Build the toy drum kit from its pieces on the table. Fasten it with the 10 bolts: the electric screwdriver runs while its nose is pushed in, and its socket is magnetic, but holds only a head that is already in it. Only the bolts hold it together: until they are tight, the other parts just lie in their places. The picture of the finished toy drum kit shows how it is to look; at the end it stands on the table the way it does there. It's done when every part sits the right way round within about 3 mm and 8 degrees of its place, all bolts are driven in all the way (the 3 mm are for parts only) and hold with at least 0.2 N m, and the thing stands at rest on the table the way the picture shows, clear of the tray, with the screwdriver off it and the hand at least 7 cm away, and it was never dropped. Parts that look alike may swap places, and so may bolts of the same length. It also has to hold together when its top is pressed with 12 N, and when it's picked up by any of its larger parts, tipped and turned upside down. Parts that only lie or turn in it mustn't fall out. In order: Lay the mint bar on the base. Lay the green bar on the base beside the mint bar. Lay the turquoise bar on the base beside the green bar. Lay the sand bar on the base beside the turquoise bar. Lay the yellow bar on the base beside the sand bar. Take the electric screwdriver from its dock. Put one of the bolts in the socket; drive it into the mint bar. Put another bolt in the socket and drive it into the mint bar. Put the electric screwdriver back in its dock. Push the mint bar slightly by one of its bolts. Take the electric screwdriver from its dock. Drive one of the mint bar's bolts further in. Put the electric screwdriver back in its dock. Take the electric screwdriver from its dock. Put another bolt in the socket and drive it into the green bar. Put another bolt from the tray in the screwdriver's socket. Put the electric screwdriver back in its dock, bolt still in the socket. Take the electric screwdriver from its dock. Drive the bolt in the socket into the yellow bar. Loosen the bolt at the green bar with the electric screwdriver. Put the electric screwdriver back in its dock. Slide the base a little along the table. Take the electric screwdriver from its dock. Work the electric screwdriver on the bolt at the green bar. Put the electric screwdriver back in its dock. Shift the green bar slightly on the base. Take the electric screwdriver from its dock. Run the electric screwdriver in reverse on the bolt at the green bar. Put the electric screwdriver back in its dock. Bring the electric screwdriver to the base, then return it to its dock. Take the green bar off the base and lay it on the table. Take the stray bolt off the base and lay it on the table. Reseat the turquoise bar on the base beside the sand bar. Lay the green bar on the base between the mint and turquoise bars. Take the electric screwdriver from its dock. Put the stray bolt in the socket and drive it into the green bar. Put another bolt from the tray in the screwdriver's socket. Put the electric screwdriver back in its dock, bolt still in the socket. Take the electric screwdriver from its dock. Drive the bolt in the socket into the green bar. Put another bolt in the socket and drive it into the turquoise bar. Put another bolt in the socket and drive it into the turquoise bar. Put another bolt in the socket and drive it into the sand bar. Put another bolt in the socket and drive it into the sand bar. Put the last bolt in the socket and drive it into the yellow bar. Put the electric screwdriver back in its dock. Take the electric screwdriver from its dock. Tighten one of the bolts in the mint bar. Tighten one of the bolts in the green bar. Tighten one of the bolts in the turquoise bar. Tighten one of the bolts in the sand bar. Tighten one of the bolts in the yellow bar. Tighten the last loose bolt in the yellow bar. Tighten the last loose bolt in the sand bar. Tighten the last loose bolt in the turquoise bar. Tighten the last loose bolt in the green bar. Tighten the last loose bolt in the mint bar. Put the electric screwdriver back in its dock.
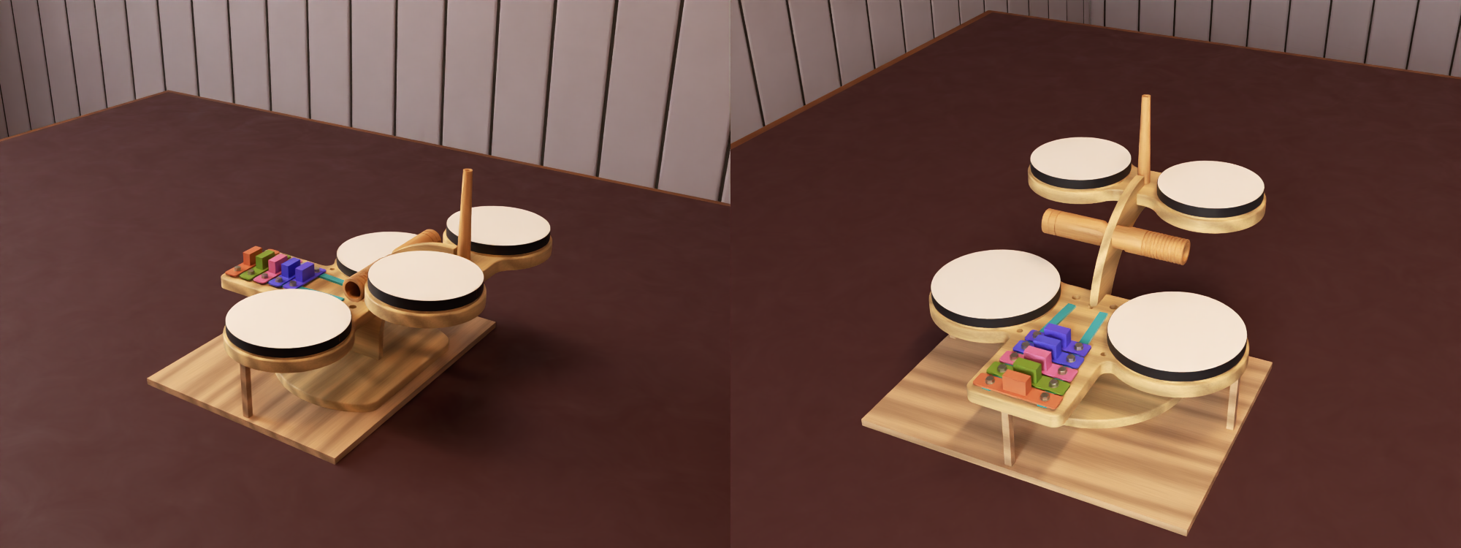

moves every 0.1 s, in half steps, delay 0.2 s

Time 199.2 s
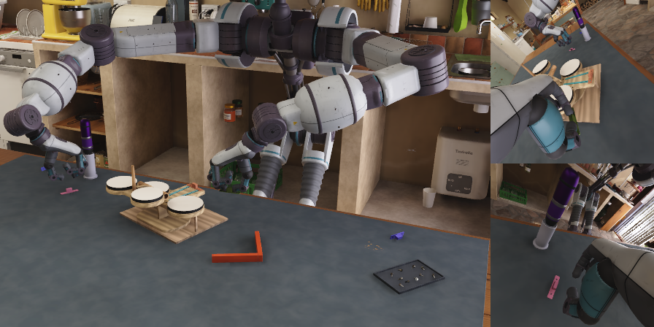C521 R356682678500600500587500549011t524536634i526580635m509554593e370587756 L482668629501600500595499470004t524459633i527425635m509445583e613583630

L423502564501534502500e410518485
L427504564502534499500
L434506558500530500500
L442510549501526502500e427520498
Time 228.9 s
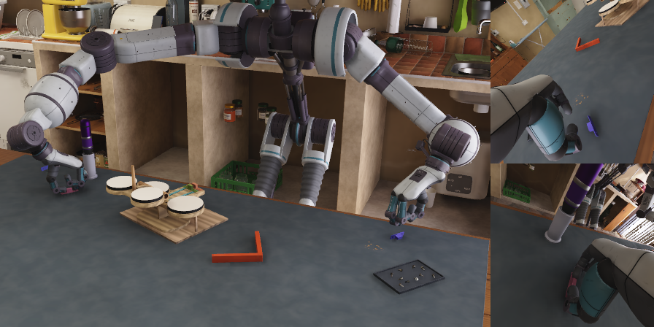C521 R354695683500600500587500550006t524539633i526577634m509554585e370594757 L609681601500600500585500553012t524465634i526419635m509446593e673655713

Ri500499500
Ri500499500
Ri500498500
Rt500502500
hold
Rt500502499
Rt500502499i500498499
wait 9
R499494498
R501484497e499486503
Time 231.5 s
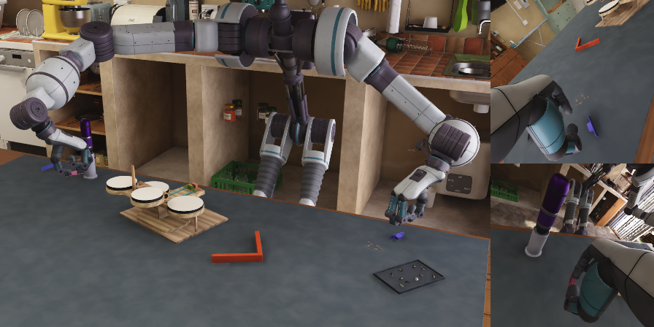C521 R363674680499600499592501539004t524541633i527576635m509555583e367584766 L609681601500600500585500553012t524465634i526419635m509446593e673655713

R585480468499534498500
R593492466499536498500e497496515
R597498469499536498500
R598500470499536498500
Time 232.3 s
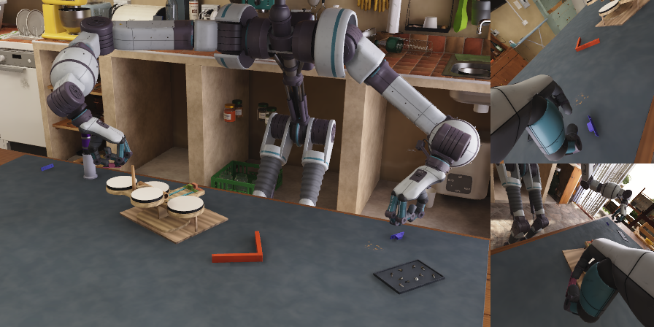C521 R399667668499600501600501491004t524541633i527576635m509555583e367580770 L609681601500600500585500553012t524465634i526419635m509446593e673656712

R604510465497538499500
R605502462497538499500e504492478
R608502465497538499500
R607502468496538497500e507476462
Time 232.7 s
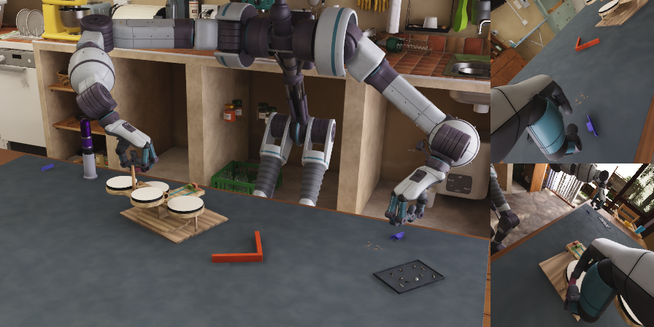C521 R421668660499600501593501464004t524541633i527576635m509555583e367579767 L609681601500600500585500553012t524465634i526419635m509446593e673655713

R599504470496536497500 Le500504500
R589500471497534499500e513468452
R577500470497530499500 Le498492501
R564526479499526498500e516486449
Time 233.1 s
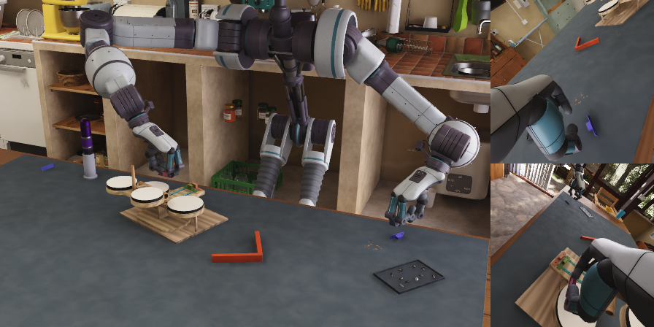C521 R444667652499600500579501438004t524541633i527576635m509555583e370571757 L609680601500600499584500553012t524465634i526419635m509446593e673655712

R541514478497518499500
R521520493499510498500
R507508496
R501506502498502501500
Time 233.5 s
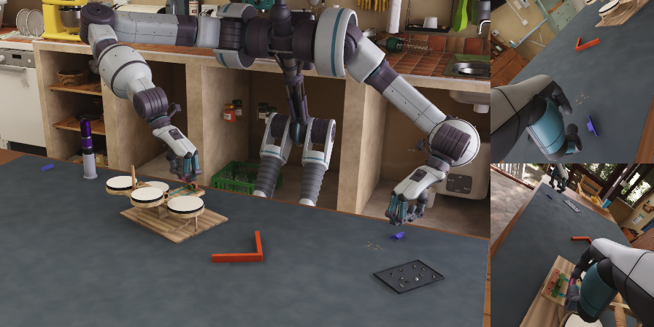C521 R454670649500600501570501429004t524541633i527576635m509555583e372569748 L609681601500600500585500553012t524465634i526419635m509446593e673656712

hold
hold
hold
hold
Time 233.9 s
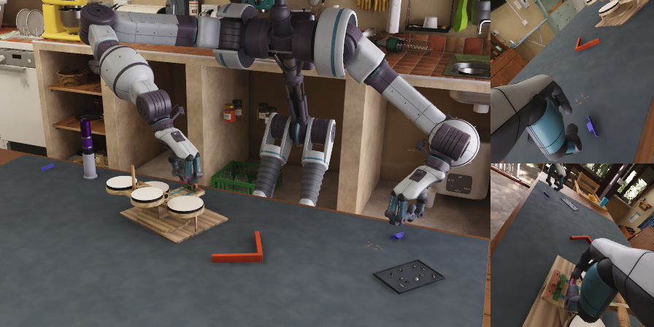C521 R454671649500600500569500427004t524541633i527576635m509555583e373569748 L609681601500600500585500553012t524465634i526419635m509446593e673656712

R500500500
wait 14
Rt501502500
hold
hold
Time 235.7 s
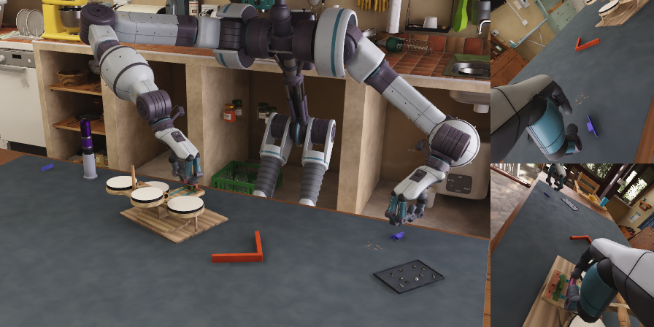C521 R454671649500600500569500428004t524541633i527576635m509555583e373569748 L609681601500600500585500553012t524465634i526419635m509446593e673656712

hold
hold
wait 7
Ri500498500
hold
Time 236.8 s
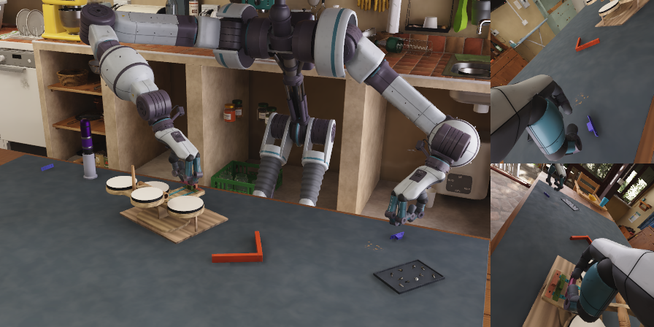C521 R454671649500600500569500428004t525541633i527576635m509555583e373569748 L609681601500600500585500553012t524465634i526419635m509446593e673656712

Rt500503499
hold
hold
Ri500497499
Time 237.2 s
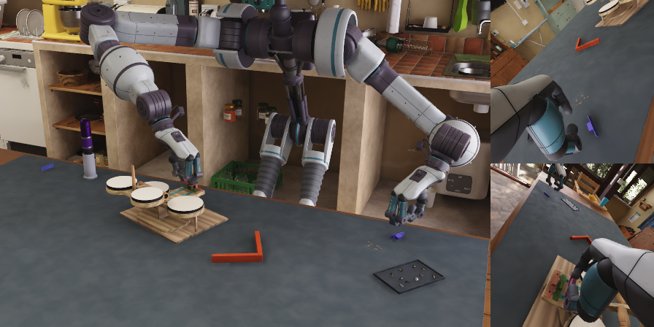C521 R454671649500600500569500428003t525542633i526576635m509555583e373569748 L609681601500600500585500553012t524465634i526419635m509446593e673656712

hold
hold
hold
hold
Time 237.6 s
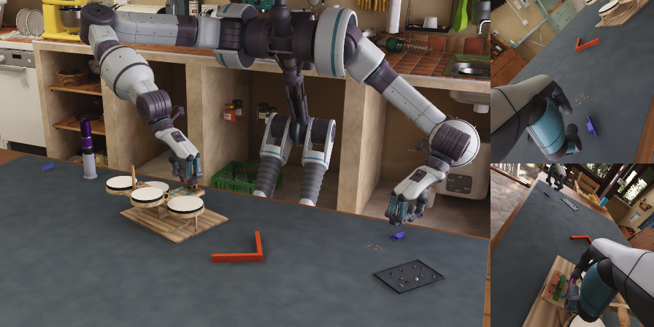C521 R454671649500600500569500428003t525542633i526575635m509555583e373569748 L609681601500600500585500553012t524465634i526419635m509446593e673656712

hold
R500502500
R500506500
R500516500500502500500
R503522501e499520498
R503524501500502500500
R500520500e496528502
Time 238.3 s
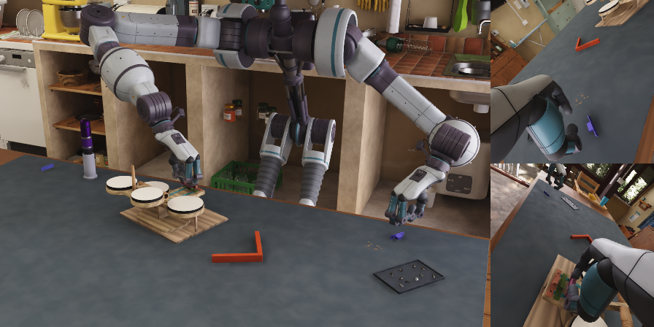C521 R454674649500600500568500427003t525542633i526575635m509555583e373571748 L609681601500600500585500553012t524465634i526419635m509446593e673655713

R501518502 Le500504500
R500510500e497514504
hold
hold
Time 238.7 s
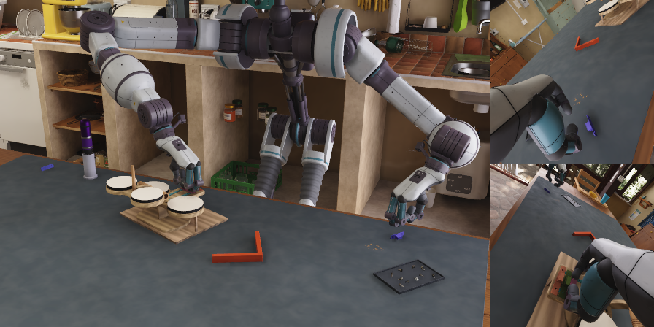C521 R454676648500600499568500427002t525542633i527575635m509555583e372574748 L609680601500600499584500553012t524465634i526419635m509446593e673655712

hold
L500500500
hold
hold
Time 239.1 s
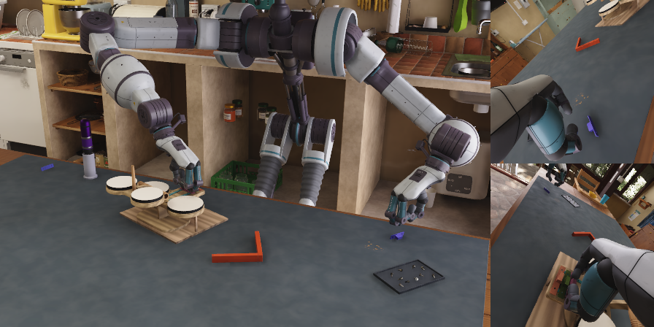C521 R454678649500600500568500427002t525542633i527575635m509555583e372575748 L609681601500600500585500553012t524465634i526419635m509446593e673656713

hold
hold
R500502500
R500504500
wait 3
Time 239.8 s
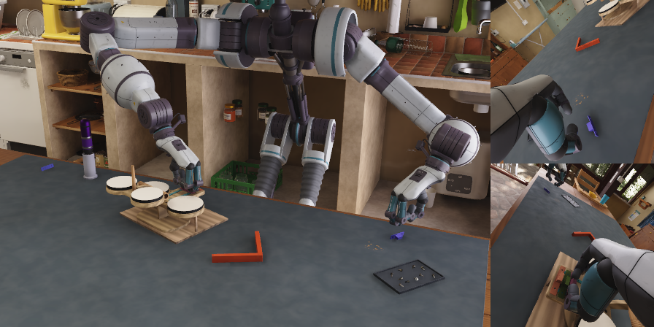C521 R454678649500600500568500427002t525542633i527575635m509555583e372575748 L609681601500600500585500553012t524465634i526419635m509446593e673656713

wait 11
R498498501
hold
R499500498
R499502498
hold
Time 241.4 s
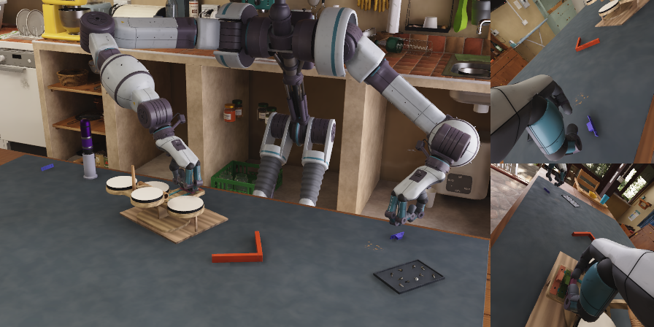C521 R454678649500600500568500427002t525542633i527575635m509555583e372575748 L609681601500600500585500553012t524465634i526419635m509446593e673656713

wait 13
Rt500501500i500499500
R501500502t500499500i500501500
hold
R500500500t500498500i500502500m500500501
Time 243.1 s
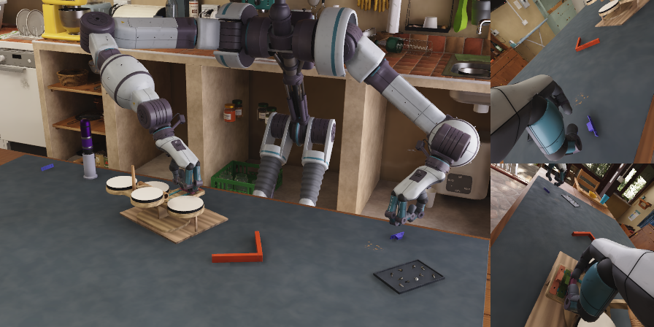C521 R454678649500600500568500427003t524542633i527575635m509555583e372575748 L609681601500600500585500553012t524465634i526419635m509446593e673656713

Rt500496500i500503500m500500503
Rt500495500i499505500m500499504
Rm500499506
Rm500500505
Rm500500504
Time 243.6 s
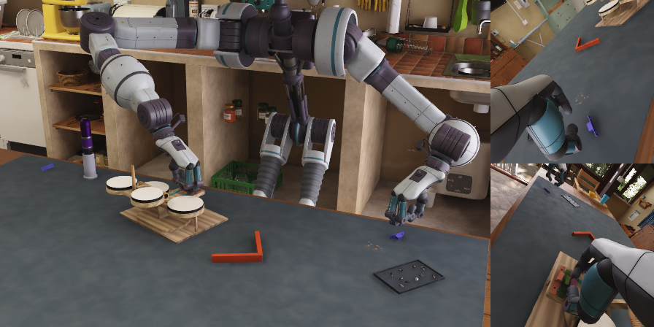C521 R454678649500600500568500427009t524537633i526580635m509554587e372575748 L609681601500600500585500553012t524465634i526419635m509446593e673656713

hold
Rm500500502
hold
R500498500
R499496498
R499490498
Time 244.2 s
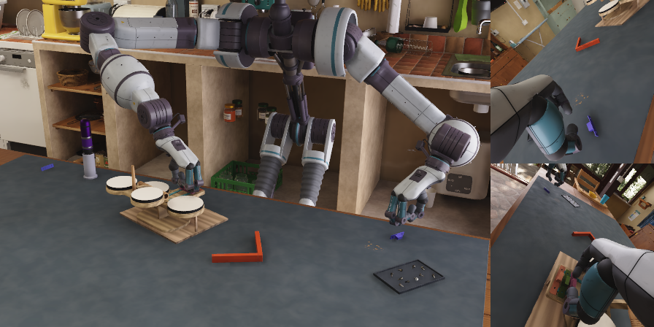C521 R454678649500600500568500427011t524536633i526581635m509554593e372575748 L609681601500600500585500553012t524465634i526419635m509446593e673656713

R500484500
R499478503
R498474501
R497478499
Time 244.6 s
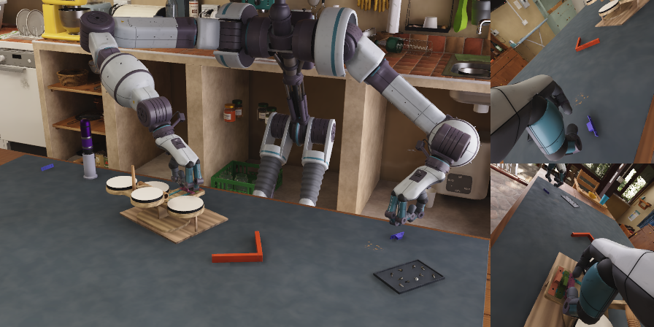C521 R454675649500600500568500427011t524536633i526581635m509554593e372574749 L609681601500600500585500553012t524465634i526419635m509446593e673656713

R497484499
hold
hold
hold
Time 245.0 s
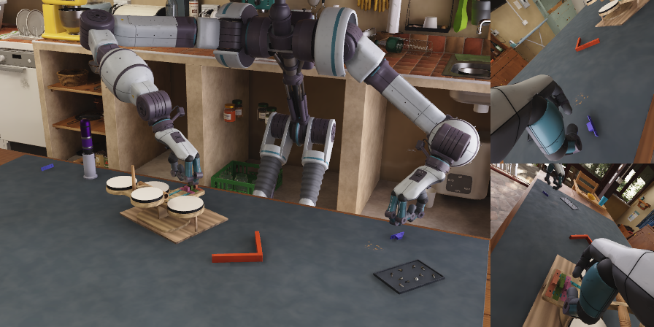C521 R453671649500600500568500427011t524536633i526581635m509554593e371573750 L609681601500600500585500553012t524465634i526419635m509446593e673656713

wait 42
Rt500498500i500502500
R505500504
R510502510e502494499
R515502515 Le500498500
R516502512e500496500
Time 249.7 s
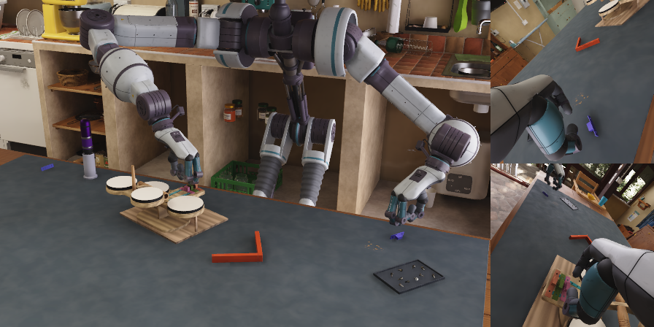C521 R454671649500600500568500427014t524534633i526583635m509554593e372573750 L609681601500600500585500553012t524465634i526419635m509446593e672655713

R511512512
R505504502
R503524505
R500526500
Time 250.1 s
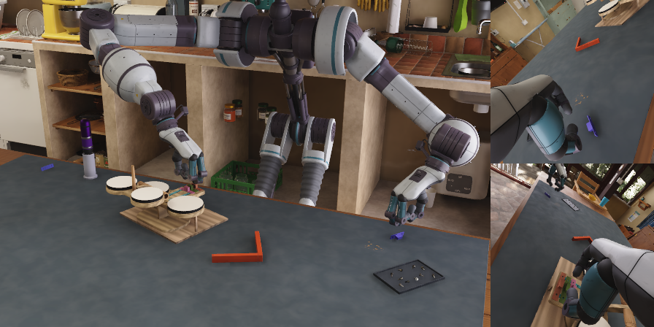C521 R457672652500600500568500427014t524534633i526583635m509554593e372573750 L609681601500600500585500553012t524465634i526419635m509446593e672655713

R500524500
R500516500
R501510502
R501506502
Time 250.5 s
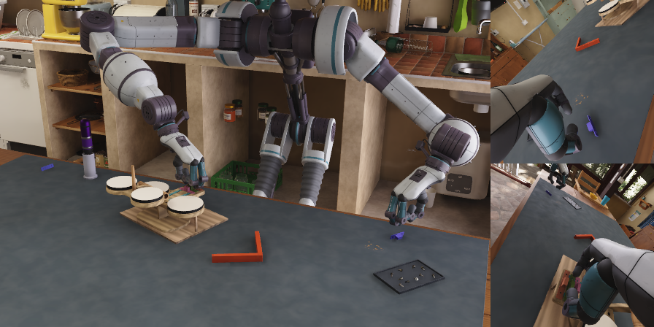C521 R457677652500600500568500427014t524534633i526583635m509554593e372575749 L609681601500600500585500553012t524465634i526419635m509446593e672655713

hold
hold
hold
hold
hold
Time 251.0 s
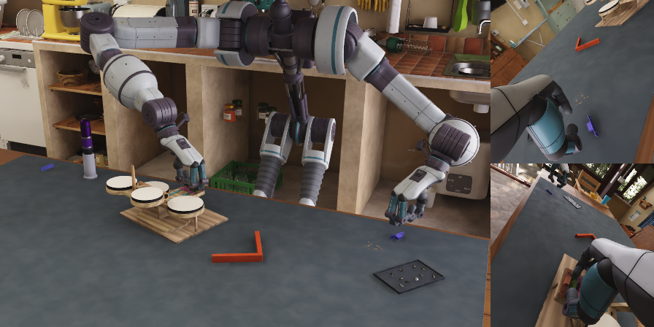C521 R457678652500600500568500427013t524535633i526581635m509554593e372576749 L609681601500600500585500553012t524465634i526419635m509446593e672655713

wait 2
Rt500501500i500498500
Rm500500499
Rt500502499i500498499m500500497
Rt500503499i500498499m500499496
Rm500500496
Rm500500496
Rm500500496
Rt500501500i500499500m500500497
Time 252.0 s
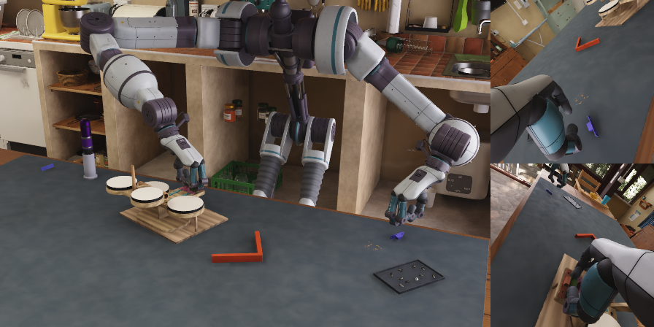C521 R457678652500600500568500427009t524538632i526580634m509554587e372576749 L609681601500600500585500553012t524465634i526419635m509446593e672655713

Rm500501497
Rt500501500i500498500
Ri500499500
Rt500501500i500499500
Rt500502500i500499500
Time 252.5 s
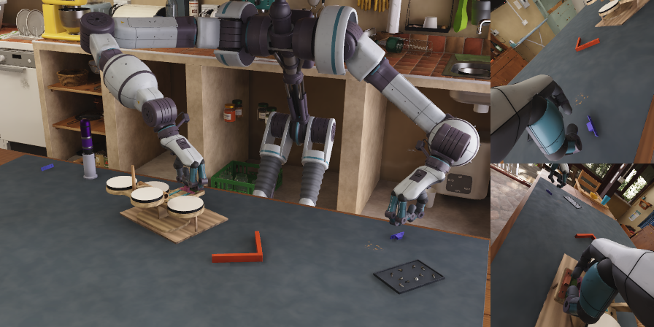C521 R457678652500600500568500427007t524539632i526578634m509555583e372576749 L609681601500600500585500553012t524465634i526419635m509446593e672655713

hold
Ri500499500
Rt500499501i500501501m500499509
hold
Rm500500507
hold
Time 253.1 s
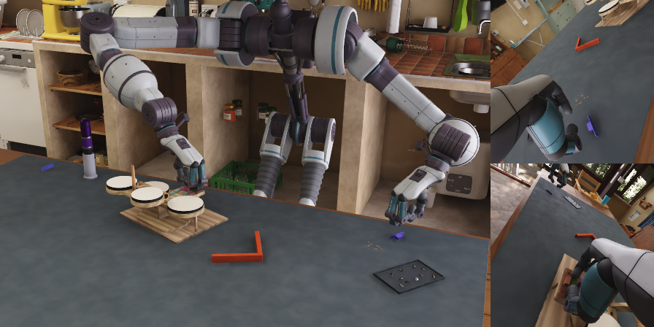C521 R457678652500600500568500427006t524539633i526578635m509554590e372576749 L609681601500600500585500553012t524465634i526419635m509446593e672655713

hold
hold
hold
Rt500499500
Rt500496500i500503500
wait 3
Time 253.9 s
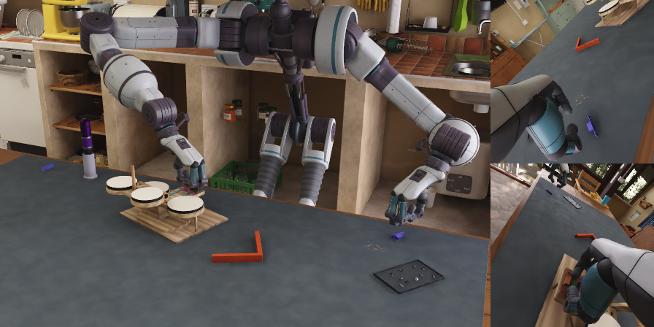C521 R457678652500600500568500427010t524537633i526580635m509554592e372576749 L609681601500600500585500553012t524465634i526419635m509446593e672655713

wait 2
R499500498
hold
R499496498
R500490500
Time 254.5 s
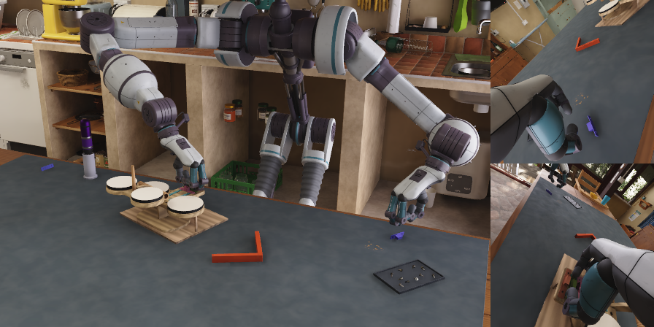C521 R457678652500600500568500427012t524535633i526581635m509554592e372576749 L609681601500600500585500553012t524465634i526419635m509446593e672655713

R499482498
R495476496
R490476490
R485480485
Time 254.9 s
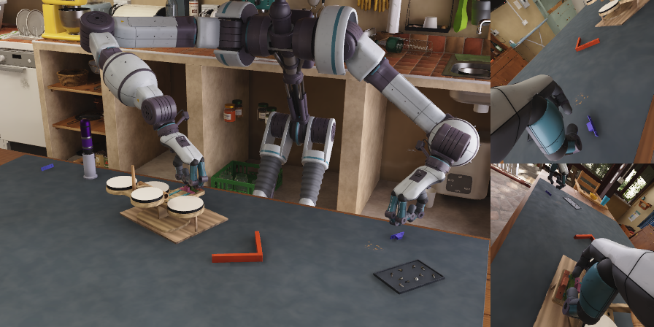C521 R457675651500600500568500427012t524535633i526581635m509554592e372575750 L609681601500600500585500553012t524465634i526419635m509446593e672655713

R487486484
R491490487
hold
R496498497
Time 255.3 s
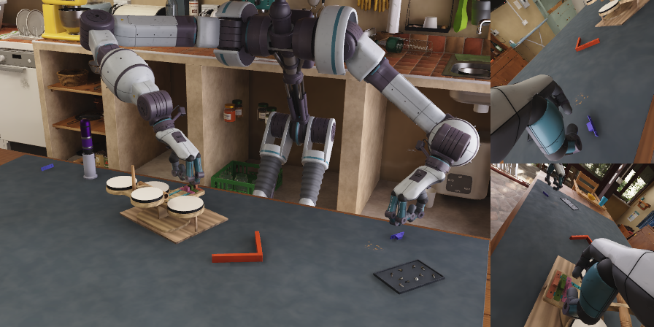C521 R454671649500600500568500427012t524535633i526581635m509554592e372574750 L609681601500600500585500553012t524465634i526419635m509446593e672655713

hold
R500500500
hold
hold
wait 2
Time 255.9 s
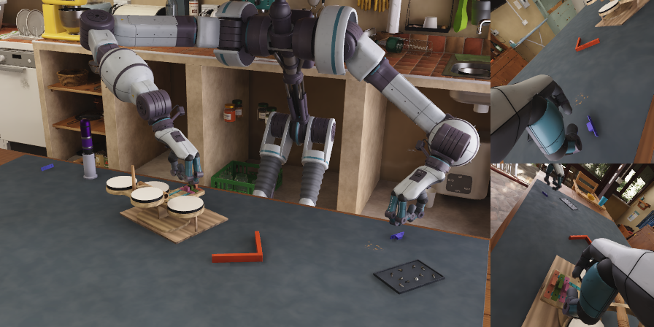C521 R454671648500600500568500427012t524535633i526581635m509554592e372574750 L609681601500600500585500553012t524465634i526419635m509446593e672655713

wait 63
Re496526509
Re493548517
Re492556520
Re496554518
Re496554518
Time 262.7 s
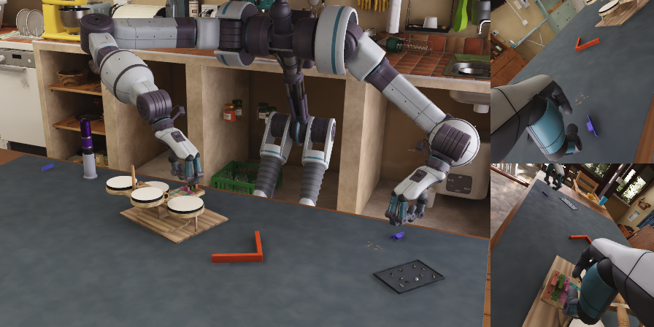C521 R454671648500600500568500427012t524535633i526581635m509554592e371581752 L609681601500600500585500553012t524465634i526419635m509446593e672654713

Re497550515
Re499554514
Re501552515
Re503550514
